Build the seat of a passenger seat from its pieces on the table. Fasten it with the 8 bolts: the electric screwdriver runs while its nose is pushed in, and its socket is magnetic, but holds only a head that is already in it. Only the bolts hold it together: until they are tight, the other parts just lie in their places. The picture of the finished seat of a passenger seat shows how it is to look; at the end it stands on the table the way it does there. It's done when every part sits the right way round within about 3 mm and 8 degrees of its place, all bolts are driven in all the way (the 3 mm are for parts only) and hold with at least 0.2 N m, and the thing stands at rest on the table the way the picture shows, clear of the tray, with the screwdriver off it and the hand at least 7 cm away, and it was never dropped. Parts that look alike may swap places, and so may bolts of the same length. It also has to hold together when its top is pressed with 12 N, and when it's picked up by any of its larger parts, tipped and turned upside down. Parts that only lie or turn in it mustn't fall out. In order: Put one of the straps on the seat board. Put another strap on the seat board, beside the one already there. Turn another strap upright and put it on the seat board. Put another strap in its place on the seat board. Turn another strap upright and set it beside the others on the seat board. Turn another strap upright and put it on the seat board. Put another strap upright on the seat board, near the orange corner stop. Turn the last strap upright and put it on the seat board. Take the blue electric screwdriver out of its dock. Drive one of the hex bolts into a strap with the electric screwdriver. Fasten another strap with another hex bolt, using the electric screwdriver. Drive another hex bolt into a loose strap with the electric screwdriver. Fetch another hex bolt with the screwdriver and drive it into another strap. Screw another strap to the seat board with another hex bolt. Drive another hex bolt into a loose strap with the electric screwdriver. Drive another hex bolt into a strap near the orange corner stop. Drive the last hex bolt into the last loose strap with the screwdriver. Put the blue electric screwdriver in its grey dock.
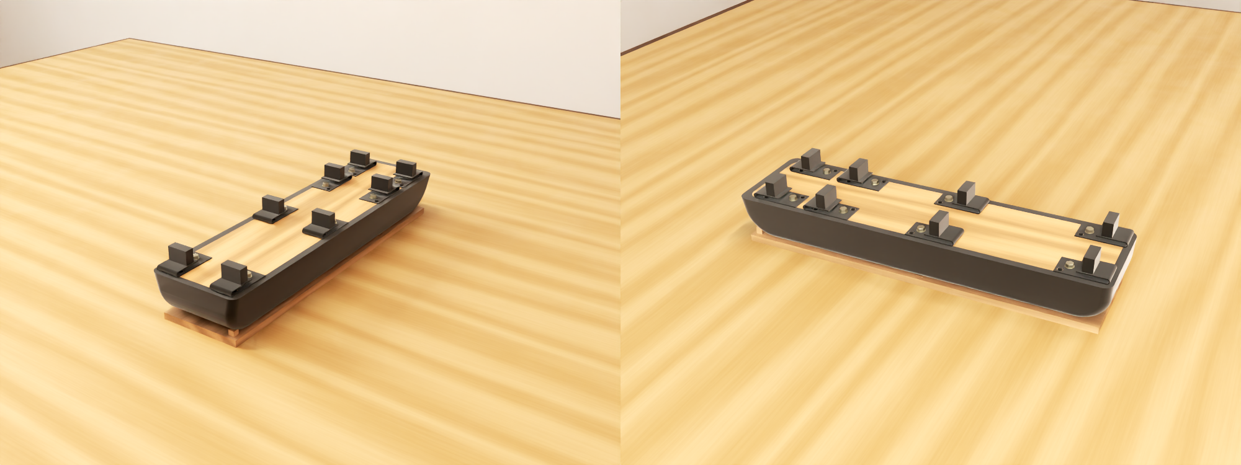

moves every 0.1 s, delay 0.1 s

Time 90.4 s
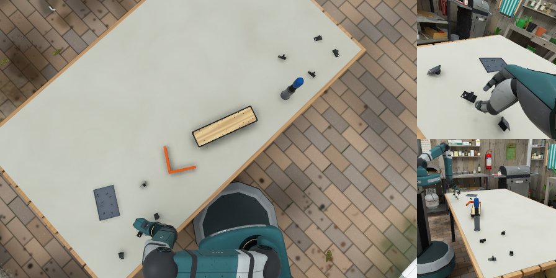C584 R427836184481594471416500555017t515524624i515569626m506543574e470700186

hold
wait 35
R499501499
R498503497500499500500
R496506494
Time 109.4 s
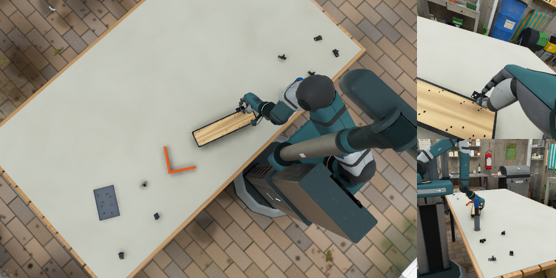C584 R541826322465592486468503595005t516532624i516559626m506545563e573690301

hold
hold
hold
Rt501511497
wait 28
R500500499501499500500
R498501497501498500500
R496503493502497500500
R493506489503495500500
R493508488503494500500
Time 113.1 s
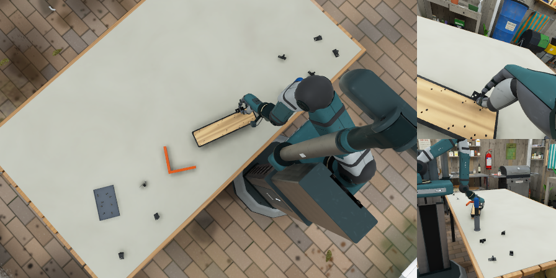C584 R540827320465593486466501594005t516532624i516559626m506545563e572691301

R493508491502495500500
R496508494501497500500
R498506497
R500505498
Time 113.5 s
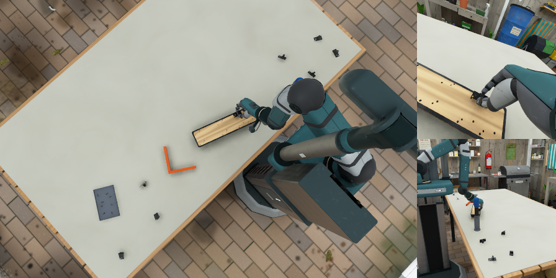C584 R538830316466593487459498591005t516532624i516559626m506545563e568695300

R500504499
R500503500i501490497
R500503500
hold
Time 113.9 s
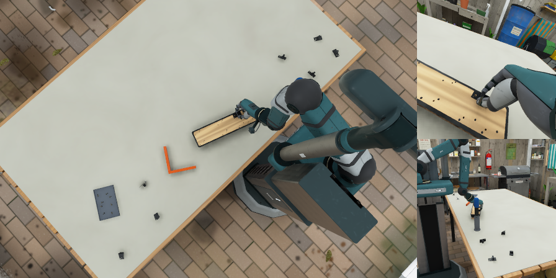C584 R537832316466593487459498591005t516532624i516559626m506545563e567697301

hold
Rt500511497
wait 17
R500502500t500506498i501494498
R500501500t500501500i500499500
Rt500498500i500502500
R500500500t500496500i499504500
R500499500t500499500i500501500
R501497500t500497500i500502500
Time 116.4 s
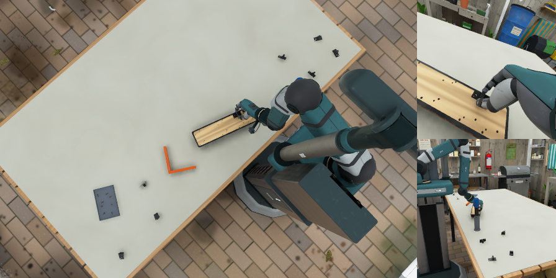C584 R537832316466593487459498591009t516529624i516562626m506545563e567697301

R503495501t500496500i500507500m500499504
R506493503500501500500
R509491504500502500500t499497500m500499508
R511489504500503500500
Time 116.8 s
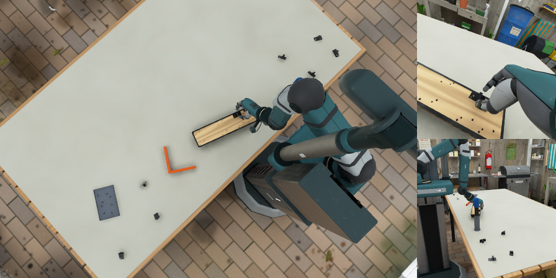C584 R539830317466593487460498592015t516525624i516568626m506544566e569695300

R510490505500503500500m500501504
R509493504500502500500m500500502
R506496503m500500502
R503499501500501500500m500500502
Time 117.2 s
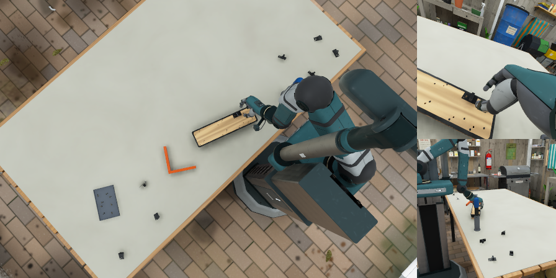C584 R543826319465593489463498593017t515525624i516570626m506544572e572691301

Rm500500502
hold
Rm500500501
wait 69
R501497501
R504493504501501499500
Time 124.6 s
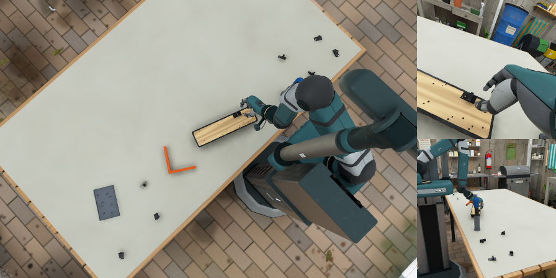C584 R543826319465593489464498593017t515524624i516570626m506543574e573691301

R509485509
R514476514502502498500
R518469519502503497500
R521464522502503496500
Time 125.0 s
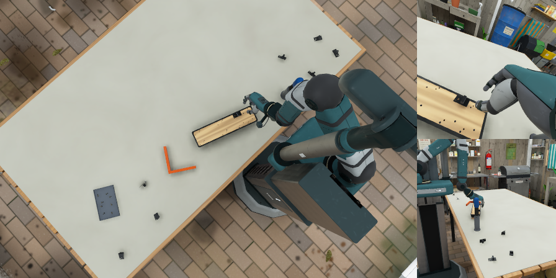C584 R547820322467594491466497594017t515524624i516570626m506543574e579684300

R523460524503503496500
R525459524503504496500
R525459524502504496500
R525459523502504495500
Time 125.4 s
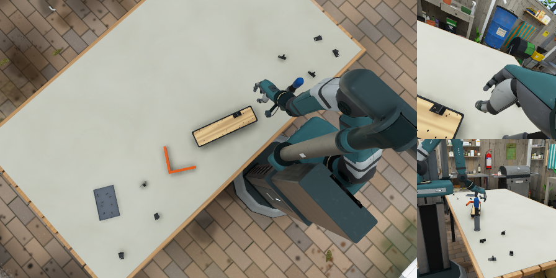C584 R556803332472596497471495595017t515524624i516570626m506543574e595669292

R525460524502503495500
R525461525502503495500
R527464527502503495500
R530471528503503494500
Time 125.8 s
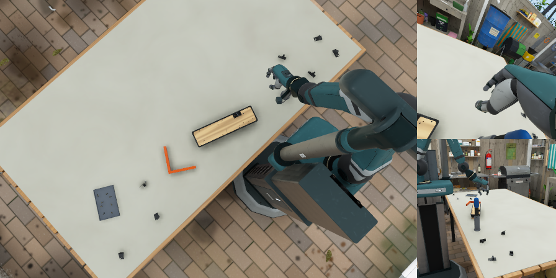C584 R567786342478598500475494597017t515524624i516570626m506543574e609659279

R533480531502503494500
R536489534502504493500
R539496536502503493500
R540499537502503492500
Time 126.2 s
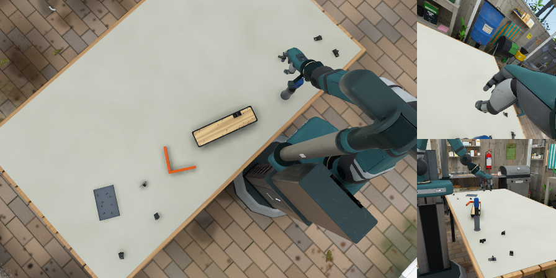C584 R580777355486599504479493598017t515524624i516570626m506543574e615657275

R540499537501503492500
R540500538501502492500
R540502537502501492500
R539505536501501493500
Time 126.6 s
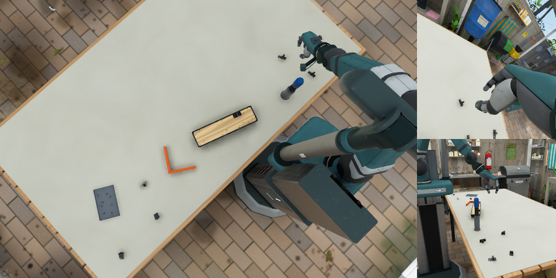C584 R596776371498600506482494598017t515524624i516570626m506543574e618659283

R537511533501501493500
R533519530501500494500
R528527527501499494500
R525535523500499495500
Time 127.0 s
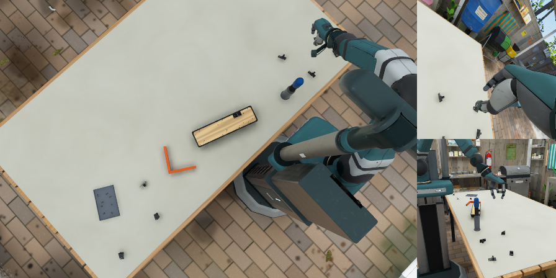C584 R611780385507599507482494598017t515524624i516570626m506543574e621665294

R522540520500500496500
R520542519500499496500
R519542519501499496500
R518542520501499496500
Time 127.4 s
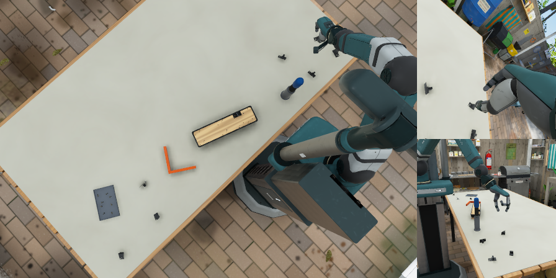C584 R621796395514599506481497598017t515524624i516570626m506543574e623675309

R519543520500499496500
R520544519500499496500
R521543518500499496500
R520542519500499496500
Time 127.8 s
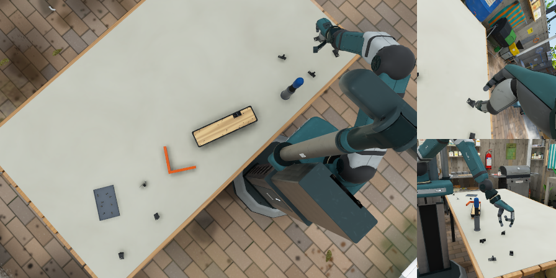C584 R629814403519598506479498598017t515524624i516570626m506543574e627690323

R518539519500499497500
R516537517501499497500
R512531513501499497500
R508521509500499498500
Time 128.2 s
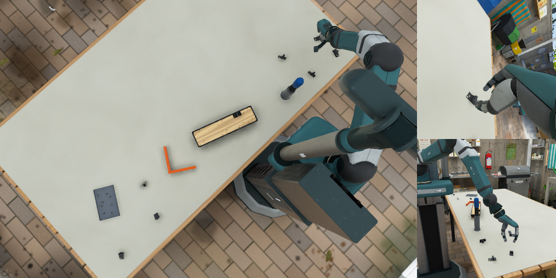C584 R637831412524597506477500597017t515524624i516570626m506543574e631706331

R505511505
hold
hold
hold
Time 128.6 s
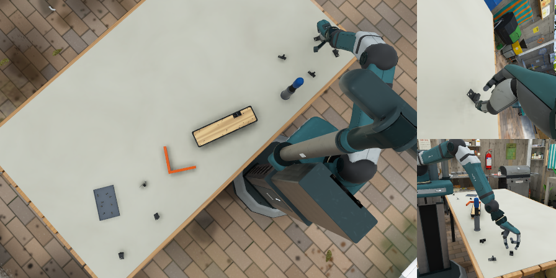C584 R640837414526597506477501597017t515524624i516570626m506543574e632713333

hold
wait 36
R501502501
R502504501
R502507501
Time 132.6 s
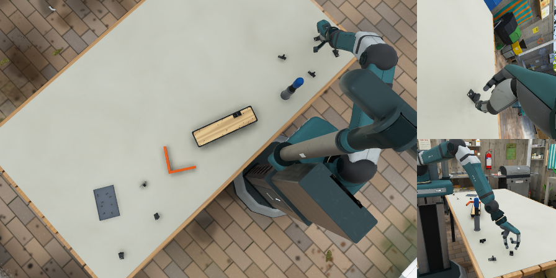C584 R640837414526597506477500597017t515524624i516570626m506543574e632713334

R502508502501500500500
R502509502
R501509501
R501506500
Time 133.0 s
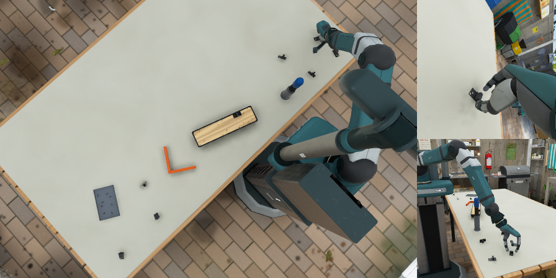C584 R641840415526596506477500597017t515524624i516570626m506543574e632716334

R500503500
R500501500
hold
Rt500505500i500494499
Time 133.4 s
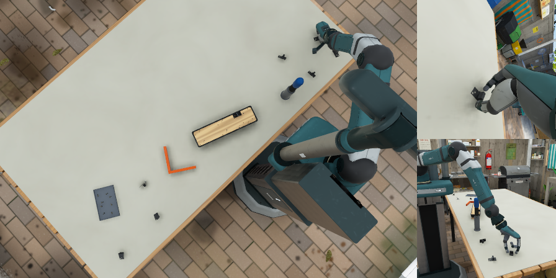C584 R641842415526596506477500597017t515524624i516570626m506543574e632718335

hold
Ri500494500
Rt500504500i500496500
Rt500504500i500496500
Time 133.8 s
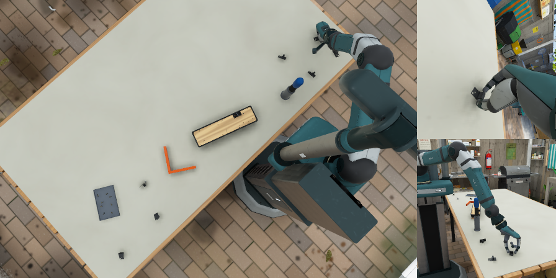C584 R641842415526596506477500597009t515529624i516564625m506543574e632718335

Rt500504500i500495500
Rt500502500i500495500
Rt500503499i500497499
Rt500507498i501494498m500500498
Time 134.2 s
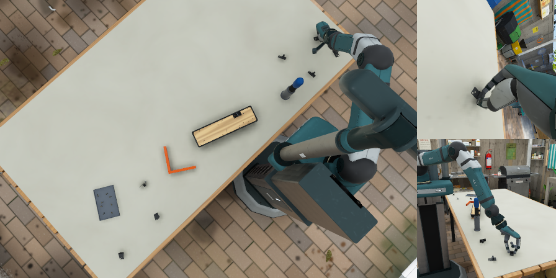C584 R641842415526596506477500597006t515531625i515561626m506543574e632718335

Rt501511496i502491496m500500497
Rt501510497
Rt501511497i502490497m500500497
Rm500500497
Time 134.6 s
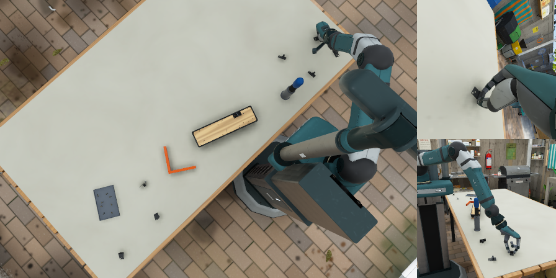C584 R641842415526596506477500597004t515532624i516560625m506544571e632718335

Rm500500497
Ri501489497m500500497
Rm500500497
Rm500500497
Rm500500497
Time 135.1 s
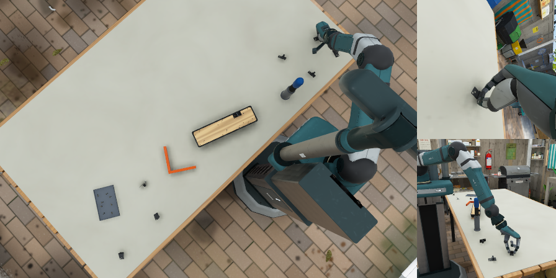C584 R641842415526596506477500597004t515533624i516560626m506544567e632718335

Rm500500497
Rm500501498
Rm500501498
hold
hold
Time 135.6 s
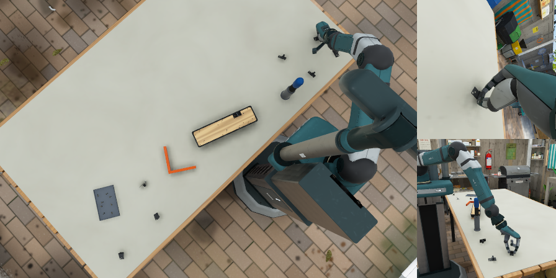C584 R641842415526596506477500597005t515533624i516560626m507545563e632718335

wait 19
Rt502510497
hold
hold
hold
R500499499
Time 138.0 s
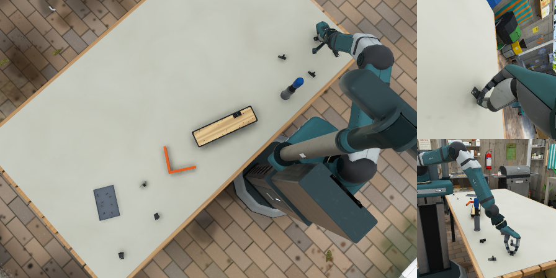C584 R641842415526596506477500597005t516532624i516560626m507545563e632718335

R500497500
R498493500
R494487500500499500500
R488480500500498500500
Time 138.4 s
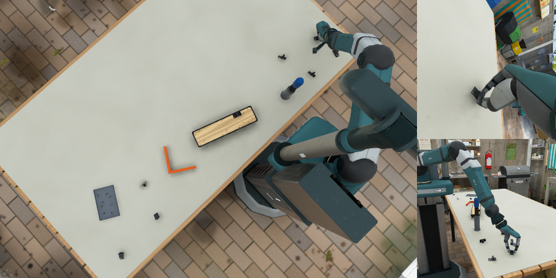C584 R641841415526596507477500597005t516532624i516560626m507545563e632717335

R479472500500497500500
R470466499501495500500t500510497
R464465499501494500500
R463468500500494501500
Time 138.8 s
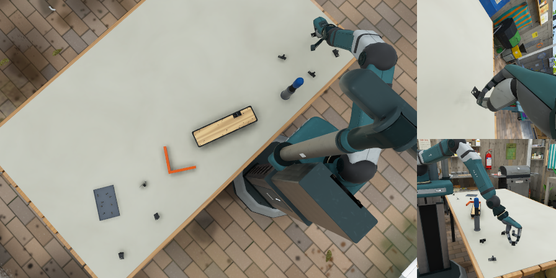C584 R632830415525596509472499596005t516532624i516560626m507545563e628707332

R463473501500495501500i501489496
R467480501500495501500
R476487501
R487494501500498501500
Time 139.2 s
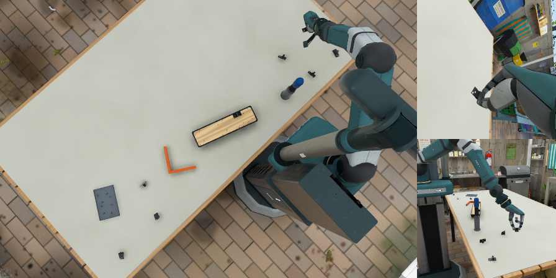C584 R617818415524596511464498593005t515532624i516560625m507545562e621699328

R494498501
hold
hold
hold
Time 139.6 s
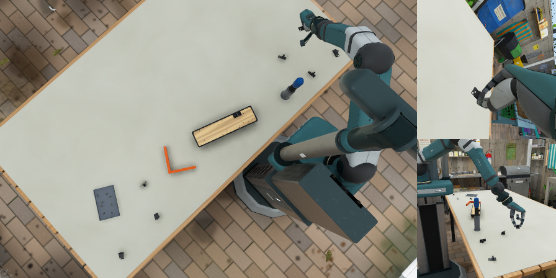C584 R613816416523597512463498593005t515532624i516560625m507545562e619698327

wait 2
B496500500
B488500500
B477500500
R499499498501500500500 B467500500
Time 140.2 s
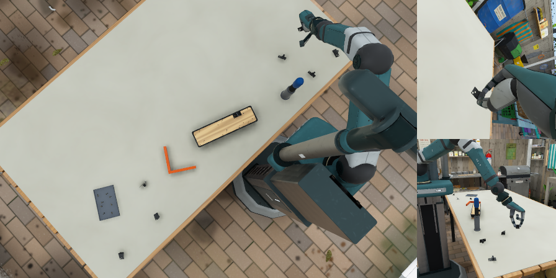C584 R612817415523597512463498593005t515532624i516560625m507545562e618698326

R499499499 B458500500
B450500500
B443500499
R500499499 B438500499
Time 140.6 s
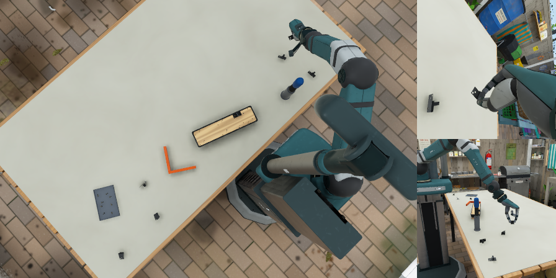C584 R599817403523597512463497593005t515532624i516560625m507545562e605698314

R501499499 B434500499
B432500500
B431500500
R500500500 B433500500
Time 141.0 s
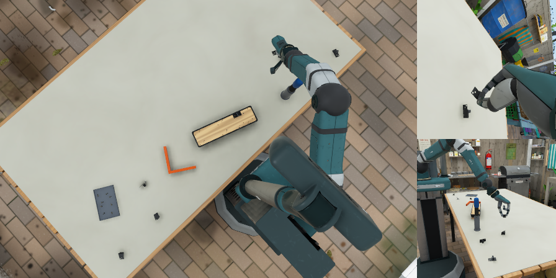C584 R579816384523597512463497593005t515532624i516560625m507545562e584698295

B436500499
B441500499
B448500499
R500500500 B455500500
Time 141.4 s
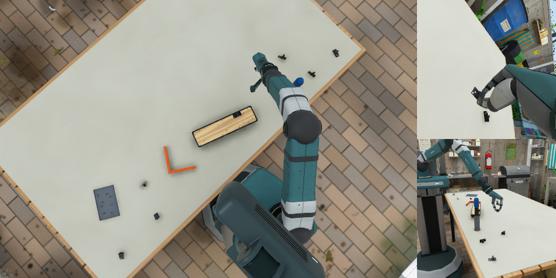C584 R559816365523597512463497593005t515532624i516560625m507545562e564698277

B464500500
B473500500
B484500500
hold
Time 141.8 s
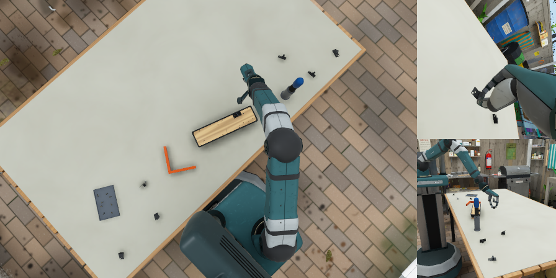C584 R547816354523596512463497593005t515532624i516560625m507545562e552698266

hold
hold
hold
hold
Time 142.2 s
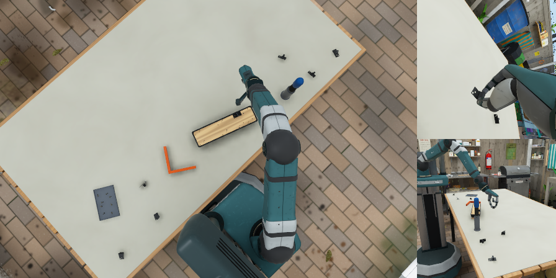C584 R546816353523597512463497593005t515532624i516560625m507545562e551698265

hold
hold
hold
hold
hold
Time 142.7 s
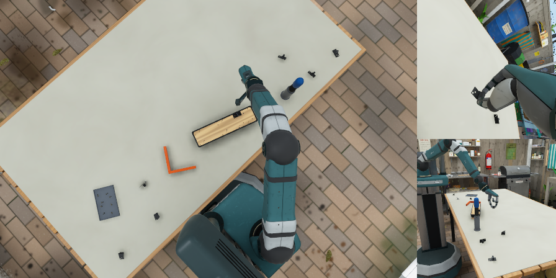C584 R546816353523597512463497593005t515532624i516560625m507545562e551698265

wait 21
R500500495
R500501489
R500503480500499499500
R500505471500498499500
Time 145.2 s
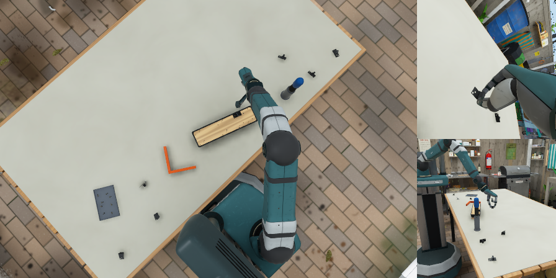C584 R546817350523597512463497593005t515532624i516560625m507545562e551697264

R500509462499498499500
R501513458499498499500
R501515461499498498500
R501515468499498499500
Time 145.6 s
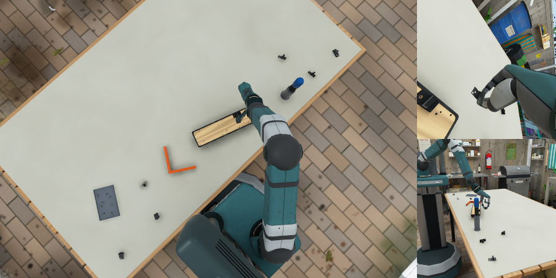C584 R546821334525596513460498592005t515532624i516560625m507545562e551692261

R501511478499499499500
R500507487
R500504493
hold
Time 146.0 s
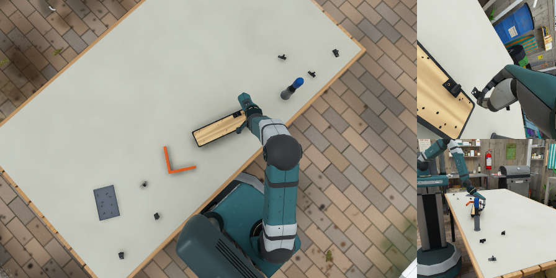C584 R546826325525596512459499591005t515532624i516560625m507545562e550692261

hold
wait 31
Rt500510498
hold
hold
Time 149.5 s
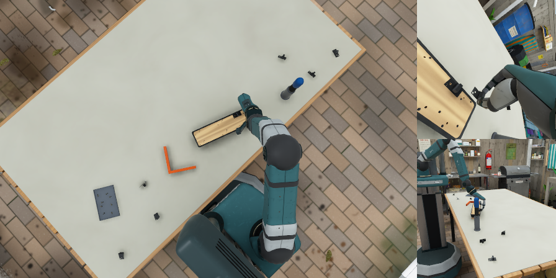C584 R546826325525596512459500591005t515532624i516560625m507545562e550692261

Rt501511497
hold
hold
R500501498
R501502495
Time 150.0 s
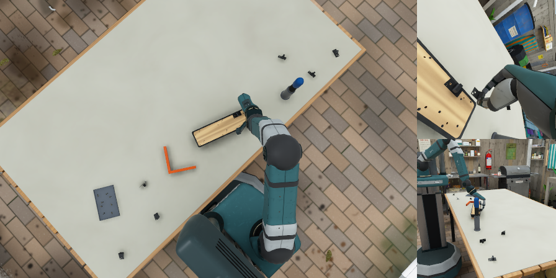C584 R546826325525596512459499591005t515532625i516560625m507545562e550692261

R501505492
R502508490
R502509491501501500500
R501509493t502511497
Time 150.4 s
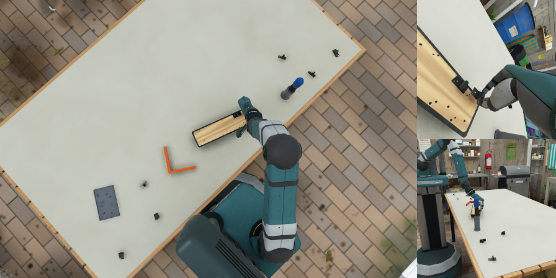C584 R547828322526596512459499591005t515532625i516560625m507545562e551693262

R501507496500500500500
R500506499
R500504500
R500503500
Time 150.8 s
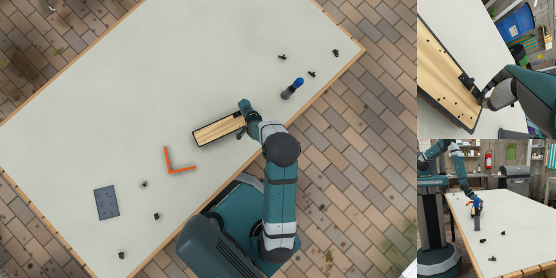C584 R547831320525596513459499591005t515532625i516559625m507545562e551695263

R501503500
R501503500
hold
hold
hold
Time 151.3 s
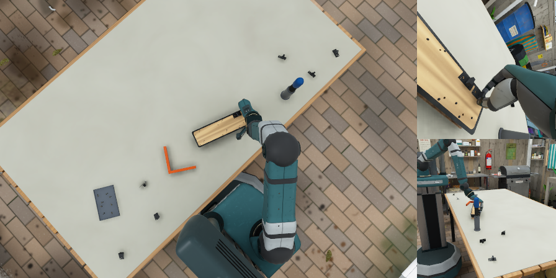C584 R547832320526596513459499591006t515532625i516560625m507545562e551696264

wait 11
Rt501507498i501493498
Rt500502500i500498500
R500501500t500498500i500502500
R500500500t500496500i500503500
R500499500t500499500i500500499
R500497500t500498500i500502500
R500494500t500495500i499506500m500499504
R500490500
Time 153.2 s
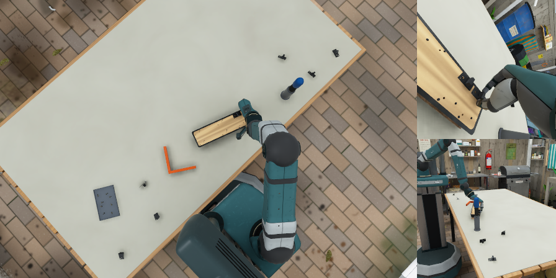C584 R547831320526596512459499591009t515529625i516562625m507545562e551696263

R500488500i500506500m500499508
R501489500
R501492499
Rm500500502
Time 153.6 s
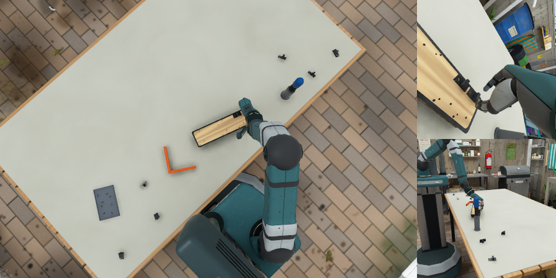C584 R547827320526596512459499591017t515524625i515569625m507543570e551692261

R500499500m500500502
Rm500500502
Rm500500502
Rm500500502
hold
